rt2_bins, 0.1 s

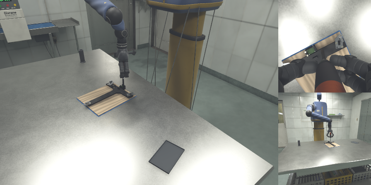R 558 149 128, 5 7 -100, 34 93 9, 20, tips 0 -23 158, 15 18 160, -15 21 160. Base. Camera 1057 1067 669, -47 -70 -54, -83 56 0

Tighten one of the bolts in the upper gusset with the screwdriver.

0 129 128 127 128 128 128 246 128 128 128 128 128 128 128 128 128 128 128 128
